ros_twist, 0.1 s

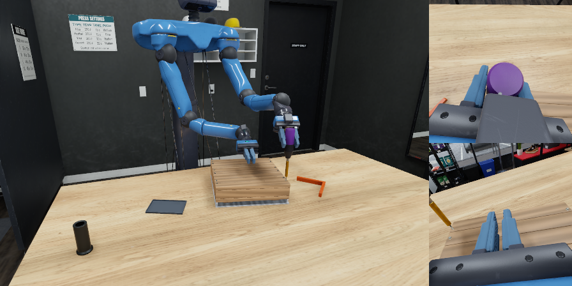R 656 -125 924, 81 -52 -27, -54 -84 0, 12. L 797 -56 1018, 63 -45 -63, -58 -81 1, 41. Base. Camera 1383 -855 1317, -77 57 -30, 59 80 -1

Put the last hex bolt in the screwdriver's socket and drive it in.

right_twist: {linear: {x: 0.000, y: 0.000, z: 0.000}, angular: {x: 0.00, y: 0.00, z: 0.00}}
right_gripper: {position: 0.012}
left_twist: {linear: {x: 0.000, y: 0.000, z: 0.000}, angular: {x: 0.00, y: 0.00, z: 0.00}}
left_gripper: {position: 0.031}
cmd_vel: {linear: {x: 0.000, y: 0.000}, angular: {z: 0.00}}
